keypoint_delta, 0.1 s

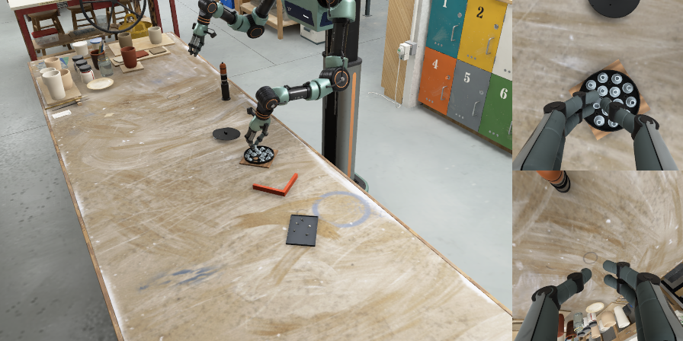R -350 854 2285, -37 93 -8, -36 -22 -90, 16, tips 0 -17 146, 12 16 147, -12 16 147. L -68 1028 1689, -26 94 21, 80 9 60, 4, tips 0 12 145, 12 -6 146, -12 -11 147. Base. Camera 1108, -3 57 82, 100 6 0

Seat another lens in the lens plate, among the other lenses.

R502498496502501504499500496t500500500i500500500m500500500 L502501496496500499504501504t500497499i500500500m500504499 B500501500
